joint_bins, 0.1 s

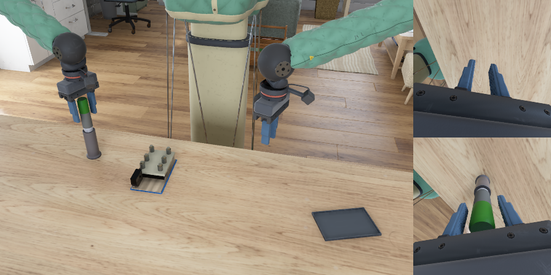R joints 74 61 -106 125 -115 70 -1, 555 -270 157, 0 2 -100, 94 -34 -1, 56. L joints 76 62 -103 122 69 -72 -46, 589 294 186, 0 0 -100, 94 -34 0, 26. Torso joints 852. Base. Camera 1413 334 721, -81 -21 -55, -24 97 0

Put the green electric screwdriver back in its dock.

132 130 130 131 132 131 127 129 128 128 128 128 128 128 128 61 127 128 128 128
